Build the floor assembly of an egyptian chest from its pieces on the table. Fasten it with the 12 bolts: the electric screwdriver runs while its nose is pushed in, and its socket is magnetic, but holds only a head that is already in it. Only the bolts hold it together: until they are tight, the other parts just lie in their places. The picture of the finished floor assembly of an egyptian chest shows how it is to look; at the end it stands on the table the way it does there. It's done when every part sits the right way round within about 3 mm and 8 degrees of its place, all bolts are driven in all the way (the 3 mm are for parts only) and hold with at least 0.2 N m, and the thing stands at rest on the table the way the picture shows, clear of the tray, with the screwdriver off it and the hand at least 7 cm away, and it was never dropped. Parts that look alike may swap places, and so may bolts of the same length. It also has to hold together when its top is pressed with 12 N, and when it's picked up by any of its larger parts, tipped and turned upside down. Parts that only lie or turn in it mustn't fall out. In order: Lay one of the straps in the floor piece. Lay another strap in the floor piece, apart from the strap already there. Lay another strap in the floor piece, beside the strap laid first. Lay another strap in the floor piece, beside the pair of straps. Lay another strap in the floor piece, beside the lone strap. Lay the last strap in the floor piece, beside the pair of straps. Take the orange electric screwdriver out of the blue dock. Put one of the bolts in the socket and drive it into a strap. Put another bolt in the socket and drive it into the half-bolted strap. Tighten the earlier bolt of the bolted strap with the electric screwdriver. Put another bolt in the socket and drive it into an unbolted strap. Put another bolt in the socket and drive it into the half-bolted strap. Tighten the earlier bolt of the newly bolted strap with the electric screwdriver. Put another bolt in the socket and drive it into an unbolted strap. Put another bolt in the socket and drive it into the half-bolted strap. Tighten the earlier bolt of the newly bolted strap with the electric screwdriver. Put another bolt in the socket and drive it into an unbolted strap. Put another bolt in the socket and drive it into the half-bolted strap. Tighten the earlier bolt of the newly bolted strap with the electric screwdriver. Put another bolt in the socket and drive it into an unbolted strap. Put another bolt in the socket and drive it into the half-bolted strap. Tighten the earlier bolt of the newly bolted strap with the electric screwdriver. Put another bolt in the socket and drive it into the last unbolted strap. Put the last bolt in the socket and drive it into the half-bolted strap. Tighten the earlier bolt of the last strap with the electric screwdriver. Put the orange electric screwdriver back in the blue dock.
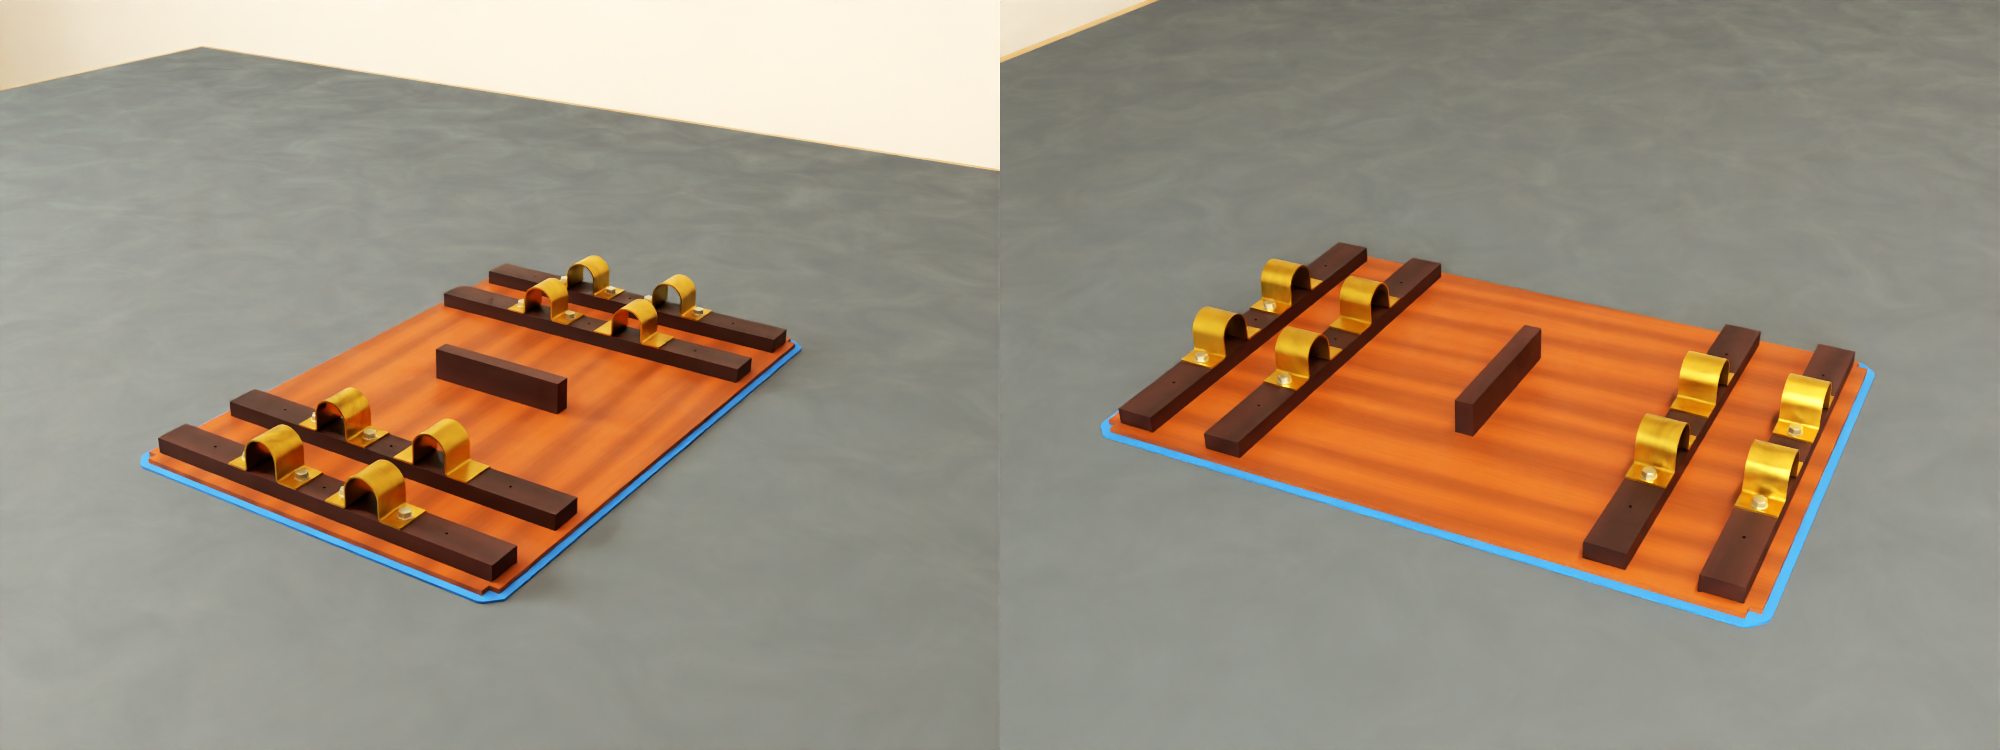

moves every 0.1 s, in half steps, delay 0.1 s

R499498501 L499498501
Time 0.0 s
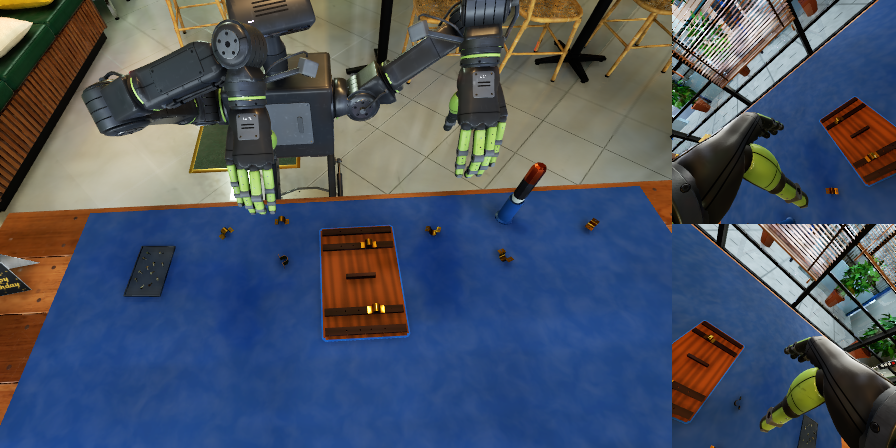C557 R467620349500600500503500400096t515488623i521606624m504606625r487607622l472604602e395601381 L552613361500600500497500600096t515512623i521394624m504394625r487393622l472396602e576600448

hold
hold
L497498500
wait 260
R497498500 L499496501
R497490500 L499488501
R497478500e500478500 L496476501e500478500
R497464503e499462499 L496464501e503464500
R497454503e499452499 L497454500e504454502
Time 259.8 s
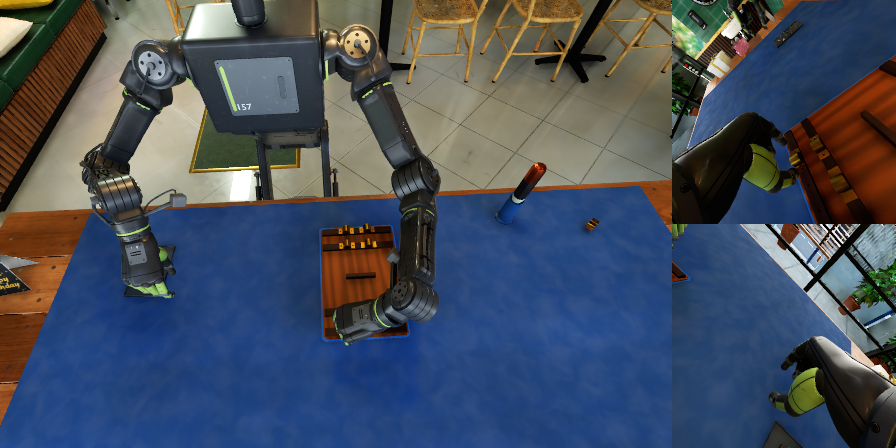C557 R403674323500600500520500402023t516520624i515574626m507543574r490540566l479539559e349660395 L505692303501600500600499503024t514480624i515426625m506456574r490460566l479461559e542650372

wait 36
Lt501499500i500501500
L501494501t501496500i500503500m500500499
L501488501t501494499i500505499m500500497r500500497l500499498
L506474503500496500500t500494499i500506499l501500497
L513458507500492500500m500500497r500500497l501500497
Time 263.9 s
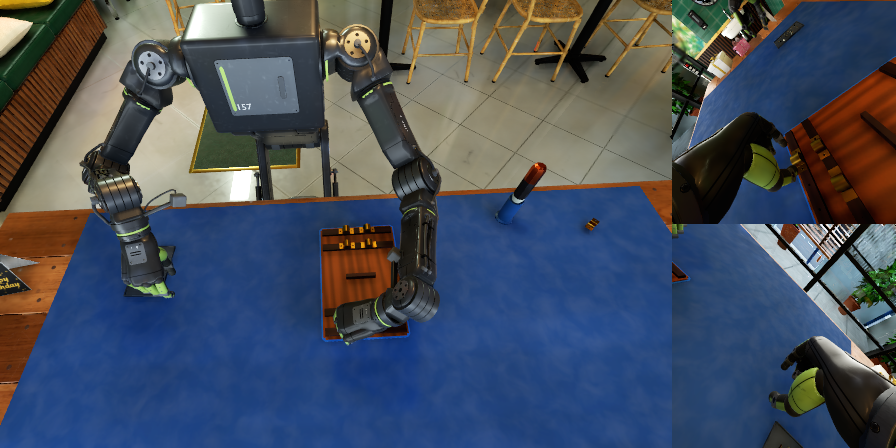C557 R403674323500600500520500402023t516520624i515574626m507543574r490540566l479539559e349660395 L505691303502600500600498504017t515476624i516430625m506456572r490460564l479461558e542650372

L524442508500486500500t500497500i500503500m500500497r500500497l500500498
L534428509500480500500m500500497r500500497l500499498
L542418512499474501500t500497500i500503500m500500497r500499498
L549414514499470501500i500502500m500500497r500499498l500499498
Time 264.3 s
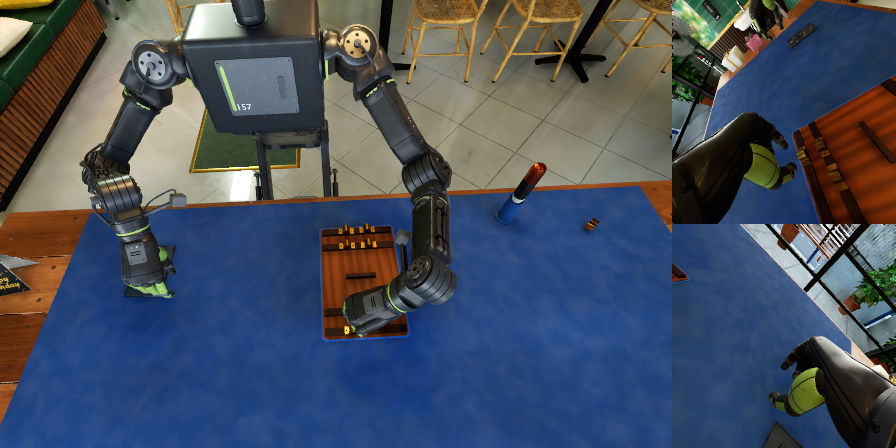C557 R403674323500600500520500402023t516520624i515574626m507543574r490540566l479539559e349660395 L512675305501600499598499519011t515472623i516434624m507456568r490460560l479460555e550647375

L553412515501468501500t500497500i500503500
L551410515501468501500t500497500i500503500m500499499r500499498
L548412515500468500500t500497500
L549412517500468500500t500497499i500503499r500499499
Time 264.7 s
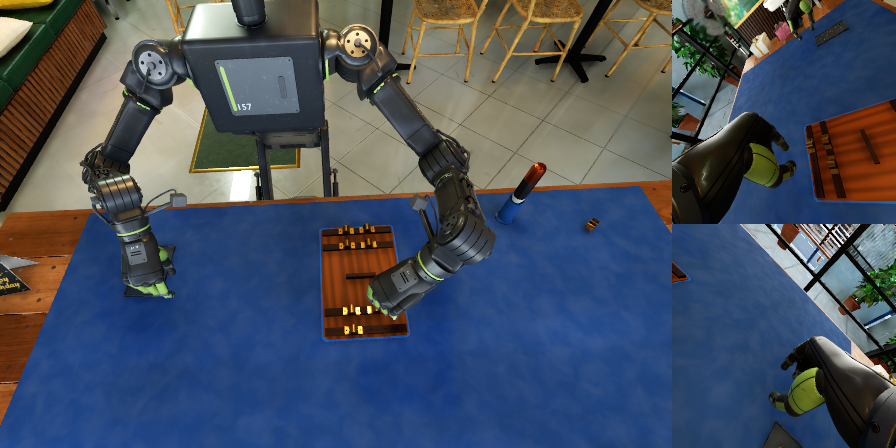C557 R403674323500600500520500402023t516520624i515574626m507543574r490540566l479539559e349660395 L523657308501600500591499542007t515468623i516438625m507456566r490458558l479459553e559642379

L551410515500468500500t499503501i499498501m500500502r500500502l500501502
L551410515500468500500m500501509r500502508l500502506
L549414514500468500500
L549414514499468501500
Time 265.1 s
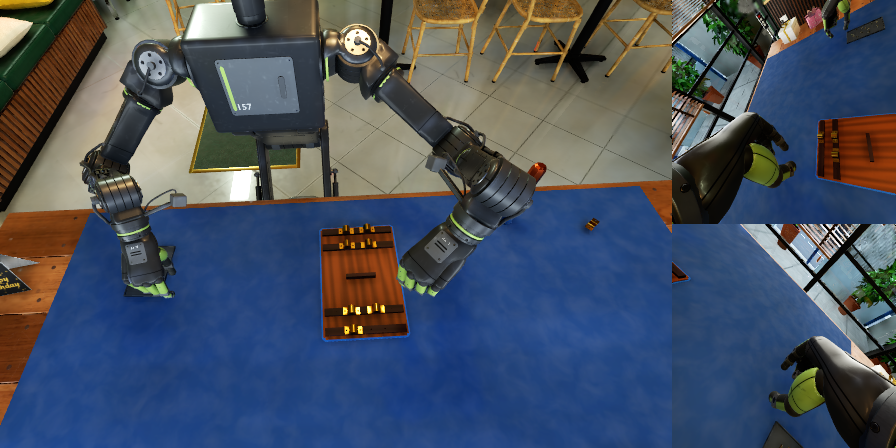C557 R403673323500600500520500402023t516520624i515574626m507543574r490540566l479539559e349660395 L533640310501600500580500560009t515470624i515436625m507457571r490460563l478461557e564636381

L546420514499470501500
L539430515500474500500
L528448512500482500500e514468503
L517466506500488500500
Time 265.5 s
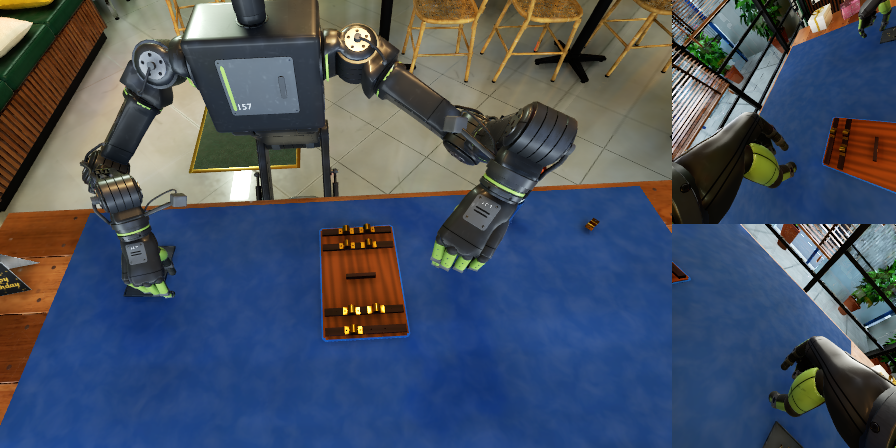C557 R403674323500600500520500402023t516520624i515574626m507543574r490540566l479539559e349660395 L543623313500600499565501576010t515471624i515435626m507457575r490460566l478461559e569626383

L508482503e508482506
L503490503500498500500
hold
hold
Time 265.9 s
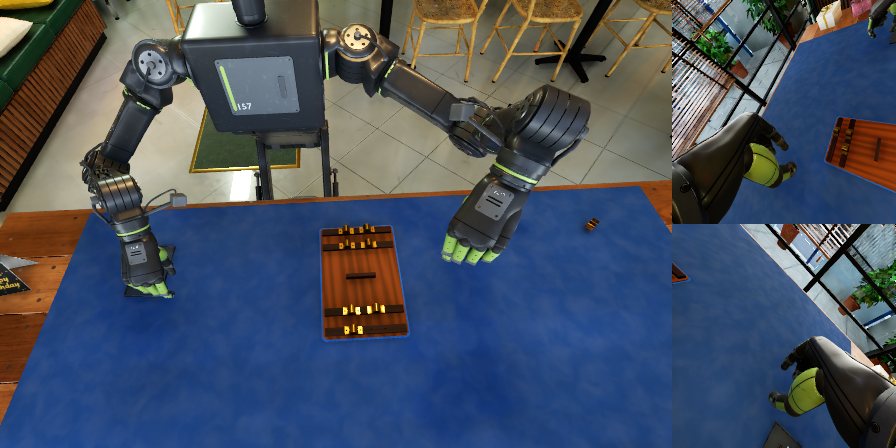C557 R403673323500600500520500402023t516520624i515574626m507543574r490540566l479539559e349660395 L544621313500600499562501578010t515471624i515435626m507457575r490460566l478461559e570623383

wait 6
B500501500
B500505500
B500511500
B500518500
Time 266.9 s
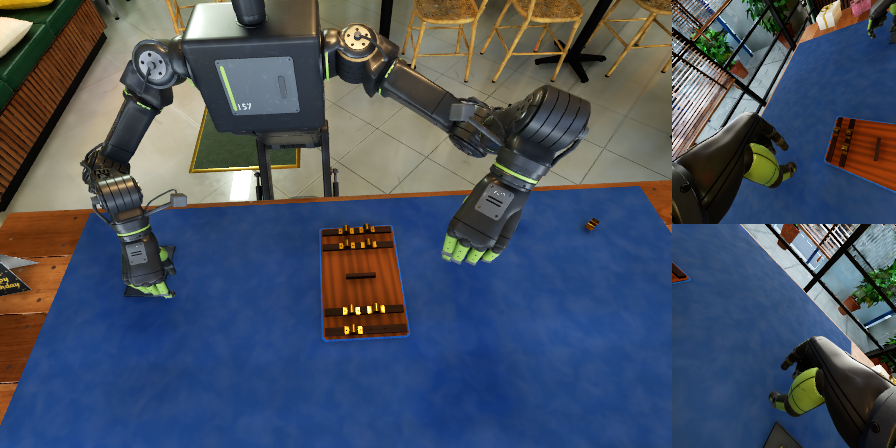C557 R403674323500600500520500402023t516520624i515574626m507543574r490540566l479539559e350660395 L545621313500600499562501578010t515471624i515435626m507457575r490460566l478461559e571624383

B500525500
B500531500
B500537500
B500543500
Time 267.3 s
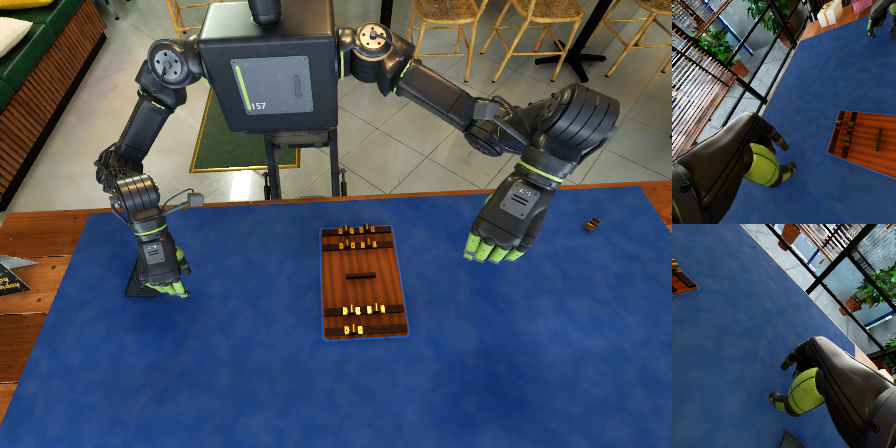C557 R414674324500600500520500402023t516520624i515574626m507543574r490540566l479539559e360660395 L555621314500600499562501578010t515471624i515435626m507457575r490460566l478461559e581624384

B500547500
B500552500
B500556501
B500560501
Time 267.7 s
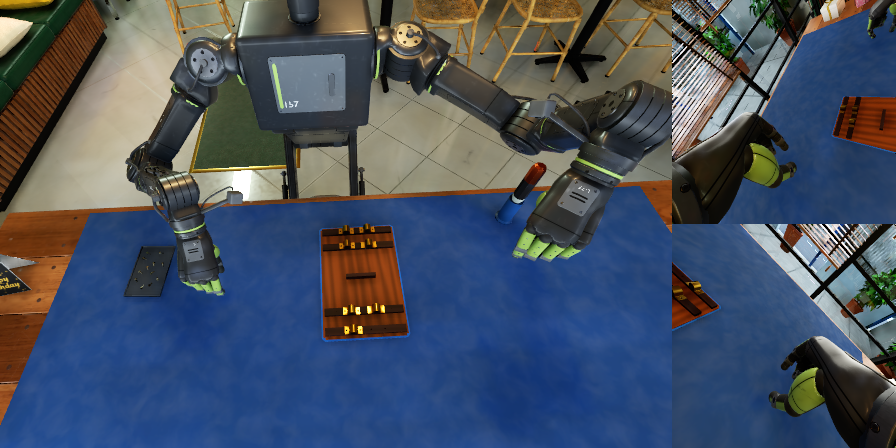C557 R437674324500600500520500402023t516520624i515574626m507543574r490540566l479539559e387660396 L578621314500600499562500578010t515471624i515435626m507457575r490460566l478461559e608624385

B500562500
B500564500
B500565500
B500566500
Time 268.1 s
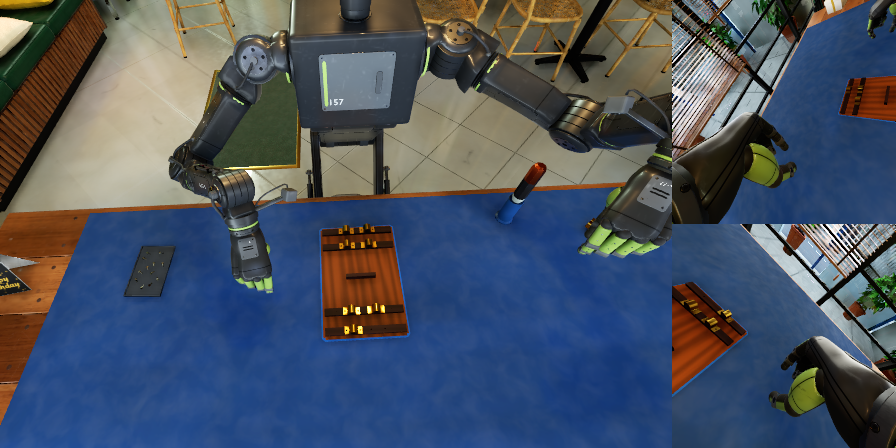C557 R461674325500600500520500402023t516520624i515574626m507543574r490540566l479539559e407660396 L602621315500600499562501578010t515471624i515435626m507457575r490460566l478461559e628624385

B500567500
B500565501
B500565501
B500563500
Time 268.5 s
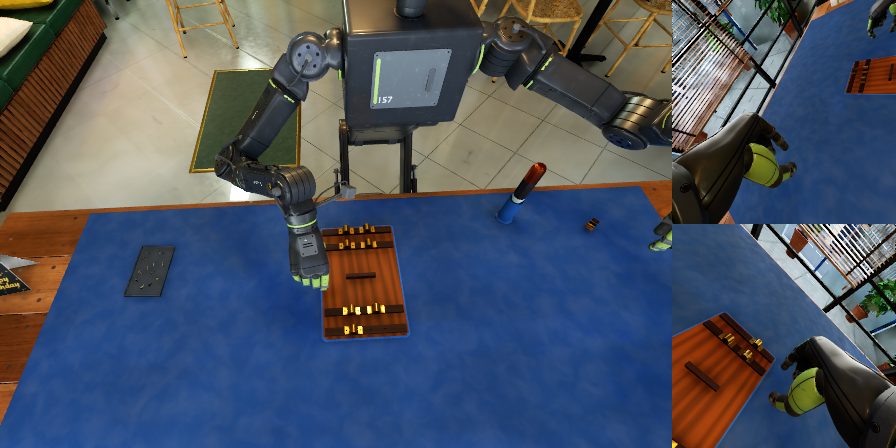C557 R494673326500600500520500402023t516520624i515574626m507543574r490540566l479539559e443660397 L635621316500600499562501578010t515471624i515435626m507457575r490460566l478461559e664624387

B500560500
B500556500
B500552500
B500548500
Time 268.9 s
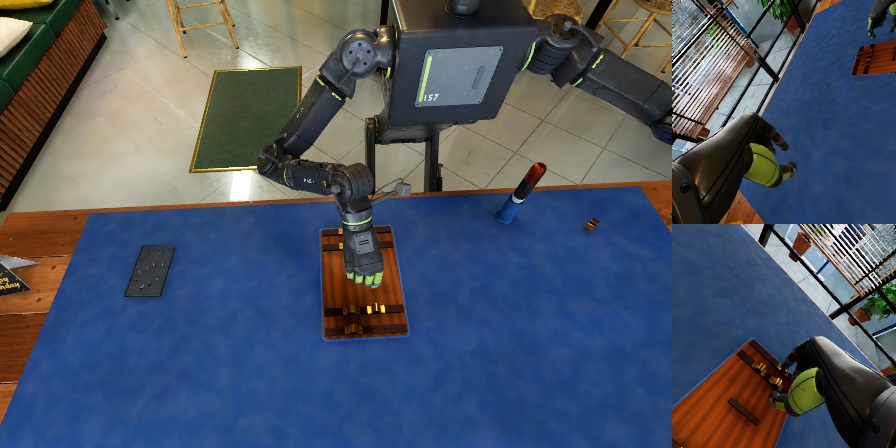C557 R519673327500600500520500402023t516520624i515574626m507543574r490540566l479539559e468660398 L661621317499600499562501578010t515471624i515435626m507457575r490460566l478461559e689624387

B500543500
B500538500
B500531500
B500525500
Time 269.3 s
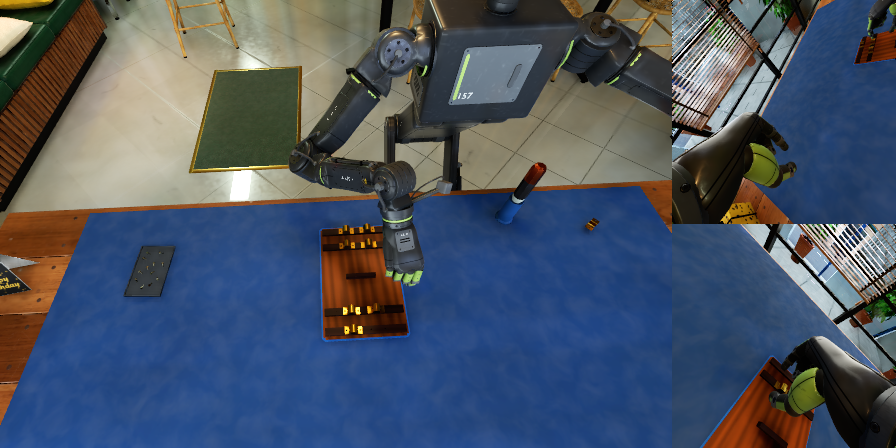C557 R536673327500600500520500402023t516520624i515574626m507543574r490540566l479539559e481660399 L677621318500600499562501578010t515471624i515435626m507457575r490460566l478461559e702624388

B500519500
B500512500
B500505500
hold
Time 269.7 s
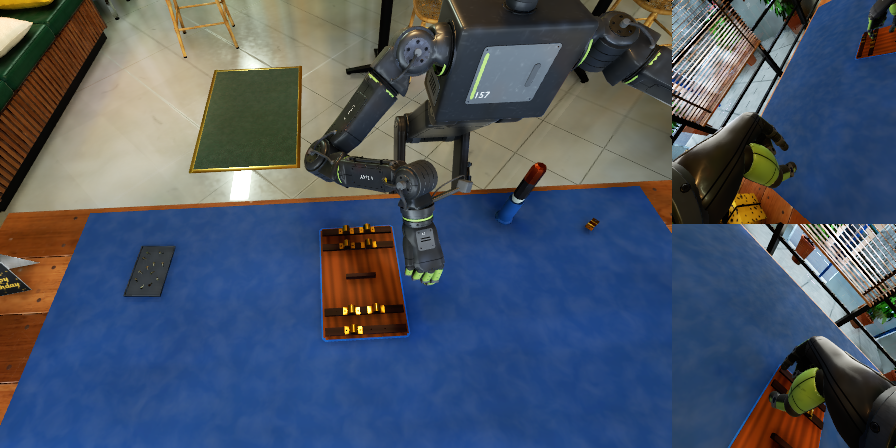C557 R545673327500600500520500402023t516520624i515574626m507543574r490540566l479539559e490660399 L686621318499600499562501578010t515471624i515435626m507457575r490460566l478461559e711624388

hold
hold
hold
hold
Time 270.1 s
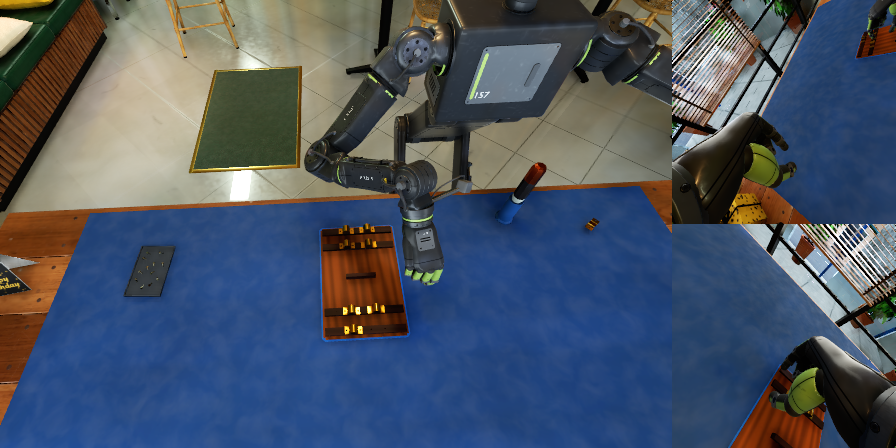C557 R544674327500600500520500402023t516520624i515574626m507543574r490540566l479539559e490660399 L685621318500600499562501578010t515471624i515435626m507457575r490460566l478461559e711624388

hold
hold
hold
hold
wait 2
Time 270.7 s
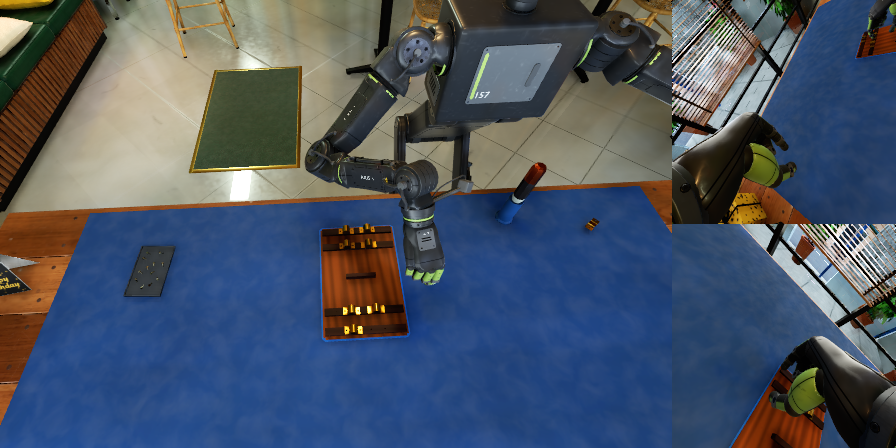C557 R544673327500600500520500402023t516520624i515574626m507543574r490540566l479539559e490660399 L686621318500600499562501578010t515471624i515435626m507457575r490460566l478461559e711624388

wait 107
L498504507501500501500
L498514513503502503500
L497528523506502506500
L496542531508504512500
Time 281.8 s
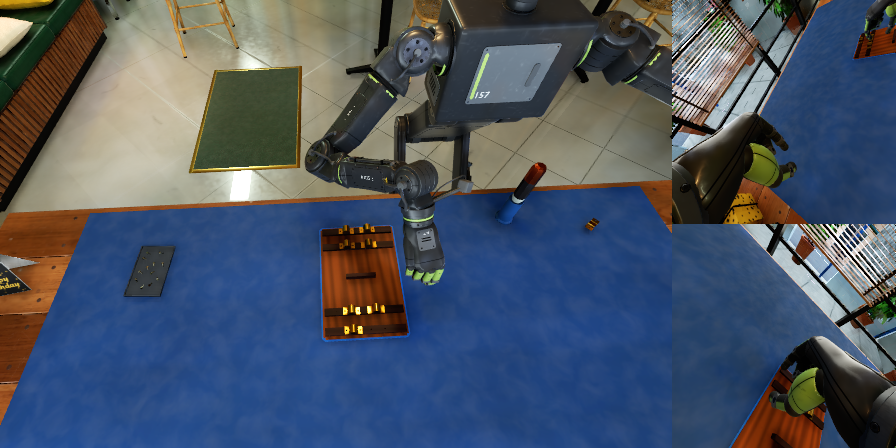C557 R544673327500600500520500402023t516520624i515574626m507543574r490540566l479539559e490660399 L685623319498600501563501578010t515471624i515435626m507457575r490460566l478461559e712625389

L495560541511506514500
L495572547512506516500
L494578552517506517500
L493578554517506517500
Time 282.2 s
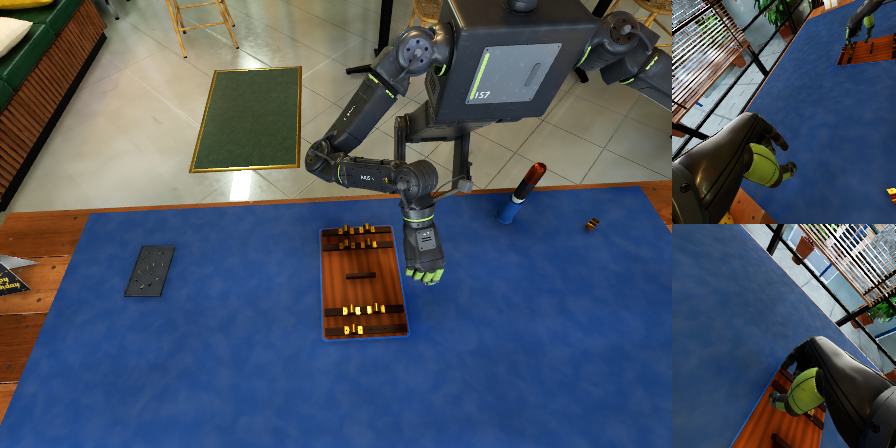C557 R544673327500600500520500402023t516520624i515574626m507543574r490540566l479539559e490660399 L684637329487599510566501575010t515471624i515435626m507457575r490460566l478461559e715633398

L492578552517508517500
L490580554517508517500
L490578551517506517500
L490578551518506516500
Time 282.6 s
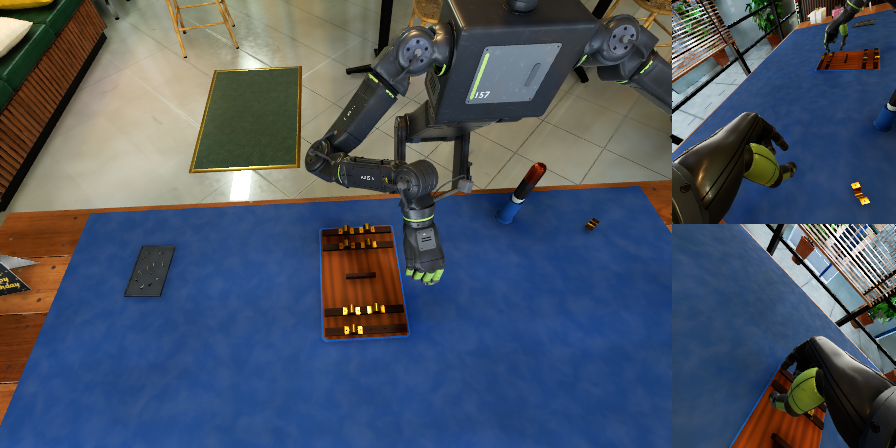C557 R544673327500600500520500402023t516520624i515574626m507543574r490540566l479539559e490660399 L682657342474593524570501572010t515471624i515435626m507457575r490460566l478461559e718643413

L492580552518508516500
L492580552518508516500
L492580552518506516500
L490580551518506516500
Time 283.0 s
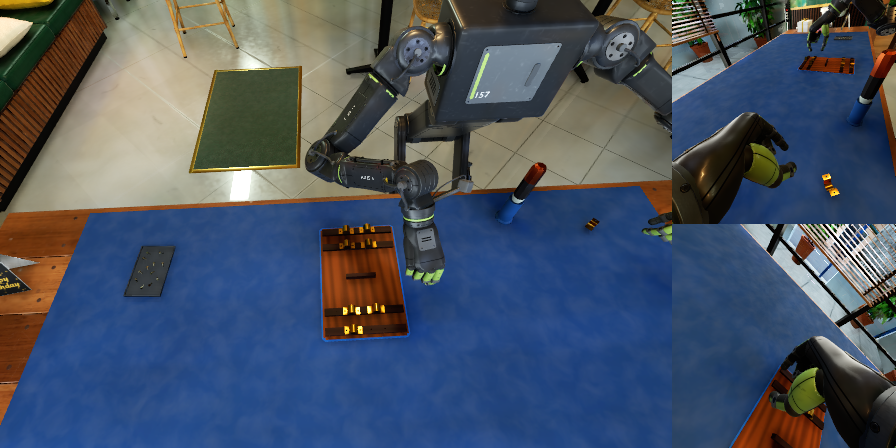C557 R544673327500600500520500402023t516520624i515574626m507543574r490540566l479539559e490660399 L680672352466587536573500568010t515471624i515435626m507457575r490460566l478461559e718647420

L492576549517506515500
L493572545515506513500
L492562535512506510500
L492548527508504506500
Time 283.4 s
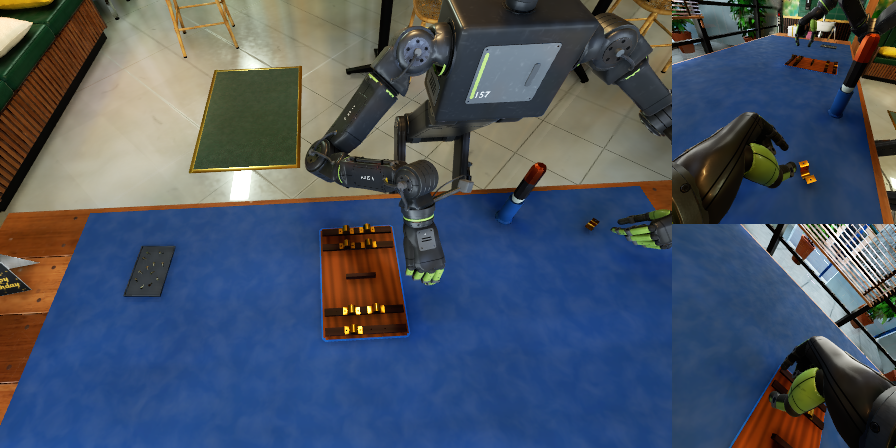C557 R544673327500600500520500402023t516520624i515574626m507543574r490540566l479539559e490660399 L678689362458577548576500565010t515471624i515435626m507457575r490460566l478461559e715654426

L495532518506502503500
L500516508
L500506503
L499502501
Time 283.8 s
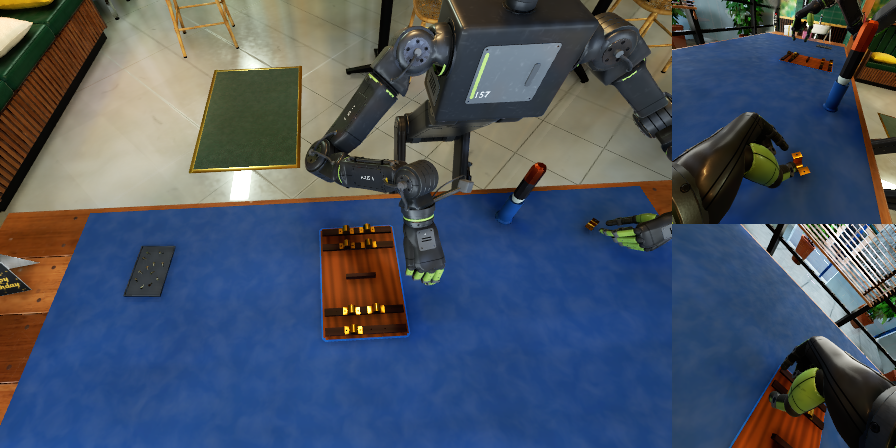C557 R544673327500600500520500402023t516520624i515574626m507543574r490540566l479539559e490660399 L678695365457575551577500564010t515471624i515435626m507457575r490460566l478461559e713657428

hold
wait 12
L500498503
L501498504
L503498506
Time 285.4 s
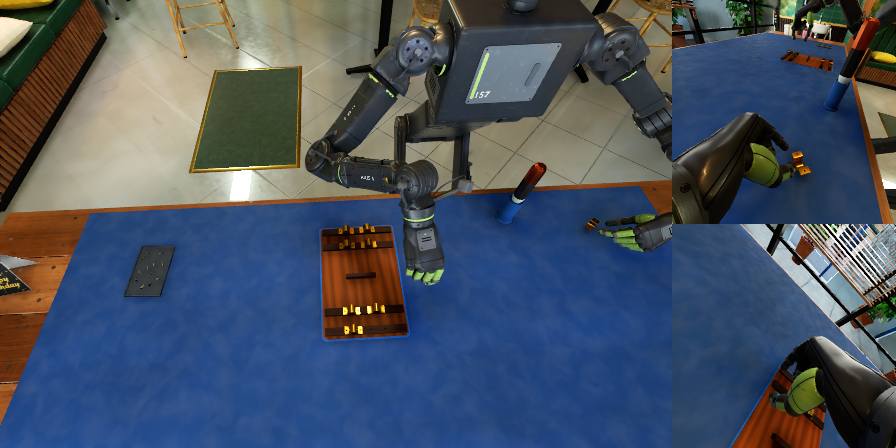C557 R544673327500600500520500402023t516520624i515574626m507543574r490540566l479539559e490660399 L678695365457575551577500564010t515471624i515435626m507457575r490460566l478461559e713657428

L503498506
L503500506
L503504506
L501510504
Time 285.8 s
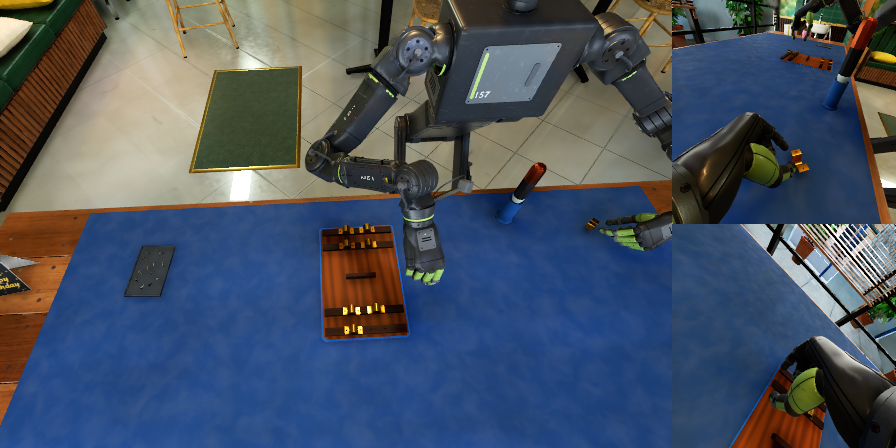C557 R544673327500600500520500402023t516520624i515574626m507543574r490540566l479539559e490660399 L678696366457575551577500564010t515471624i515435626m507457575r490460566l478461559e714656429

L500514503
L500516503
L500516503
L497514503
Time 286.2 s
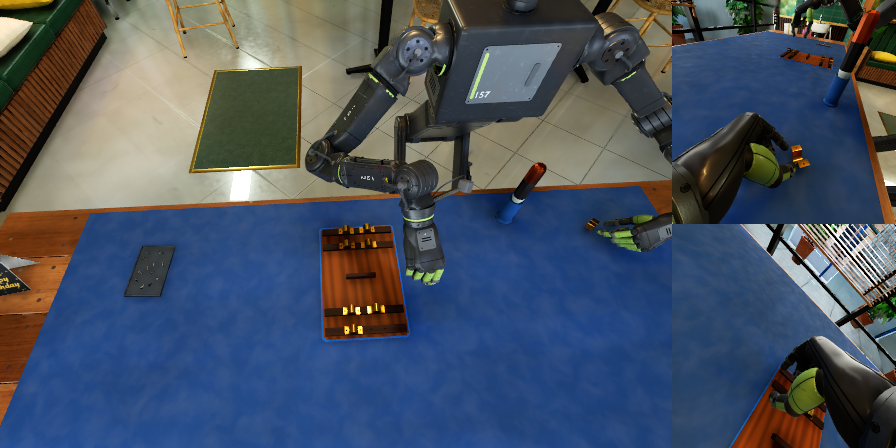C557 R544673327500600500520500402023t516520624i515574626m507543574r490540566l479539559e490660399 L679699366457575551577500564010t515471624i515435626m507457575r490460566l478461559e713657429

L496512504
L494506508
L491500511
L490496512
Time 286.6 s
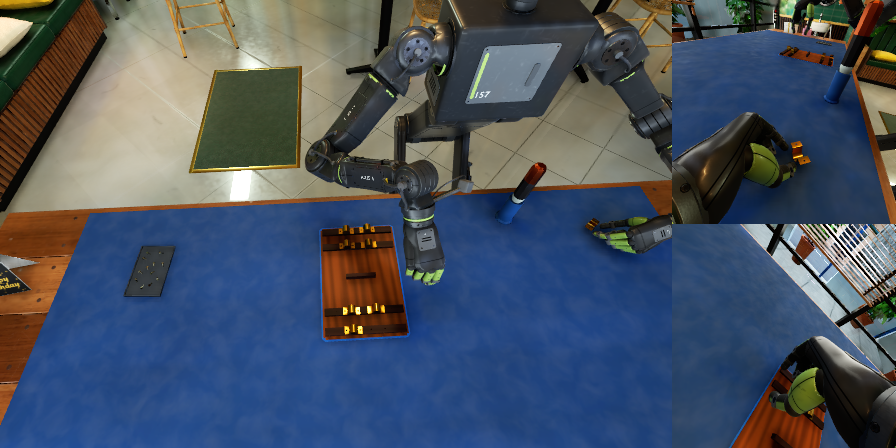C557 R544673327500600500520500402023t516520624i515574626m507543574r490540566l479539559e490660399 L678702367457575551577500564010t515471624i515435626m507457575r490460566l478461559e712658430

L490492512
L490490512
L491490511
L491492511
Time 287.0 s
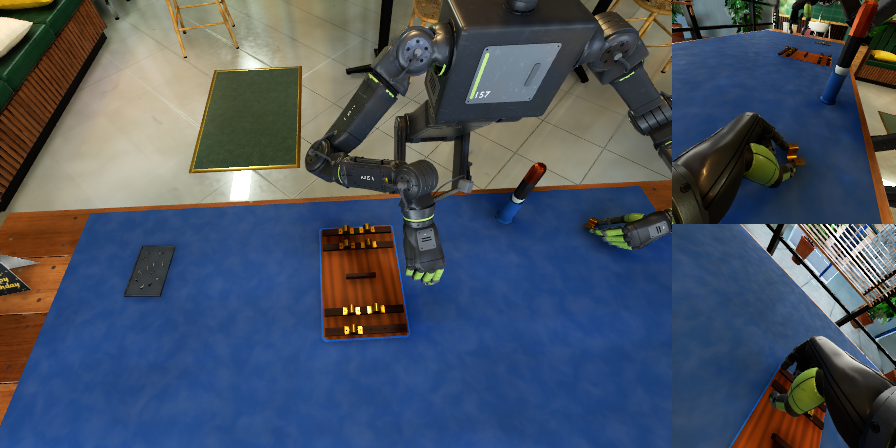C557 R544673327500600500520500402023t516520624i515574626m507543574r490540566l479539559e490660399 L676701370457575551577500564010t515471624i515435626m507457575r490460566l478461559e713658432

L488492511
L490492512
L490492512t500503500i500497500
L493488510t500507500i500493500
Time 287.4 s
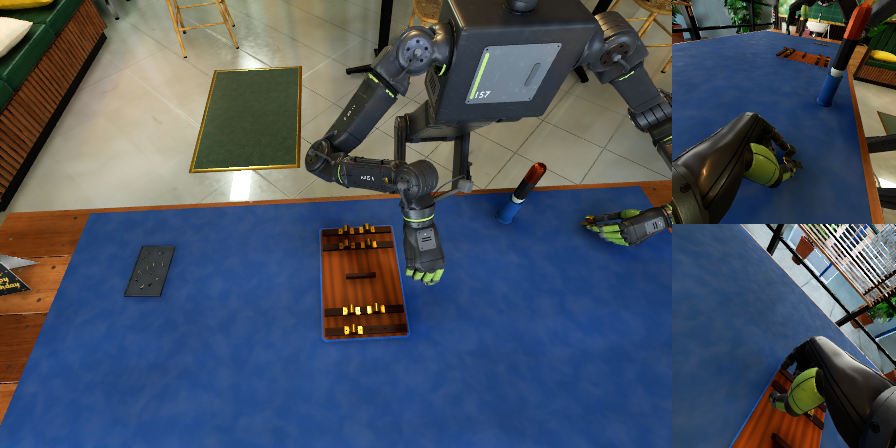C557 R544673327500600500520500402023t516520624i515574626m507543574r490540566l479539559e490660399 L674699372457575551577500564010t515471624i515435626m507457575r490460566l478461559e714657435

L496484507
L499482501
L500486500
L500490500
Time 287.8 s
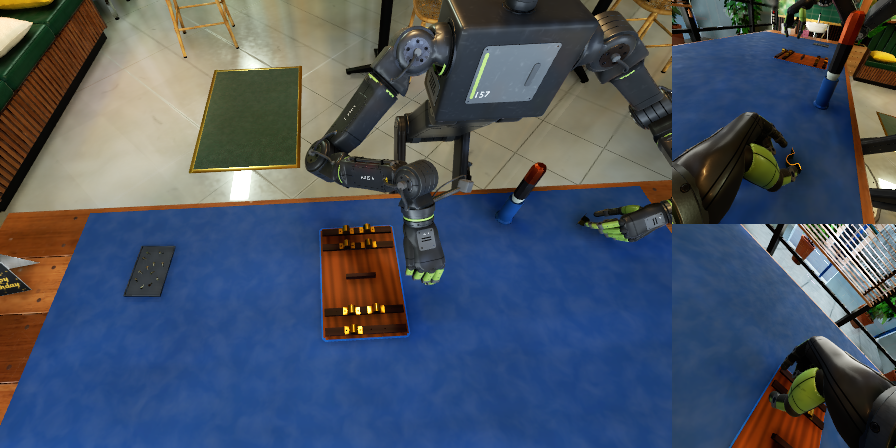C557 R544673327500600500520500402023t516520624i515574626m507543574r490540566l479539559e490660399 L673696373457575551577500564020t515478624i515429626m507457575r490460566l478461559e714656436

L501494501
hold
hold
hold
